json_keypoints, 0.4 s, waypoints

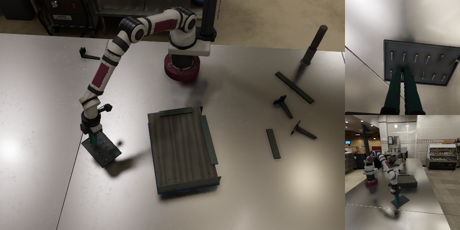R 441 -331 19, 15 -14 -98, 67 75 0, 6. Camera 981 36 1108, -54 -5 -84, -8 100 0
{"arm": {"points": [422.8, -314.6, 136.4, 432.4, -340.5, 18.9, 449.7, -321.2, 18.9]}}

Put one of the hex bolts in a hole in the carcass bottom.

{"arm": {"points": [425.8, -307.1, 160.0, 436.3, -325.9, 41.5, 450.5, -311.5, 42.3]}}
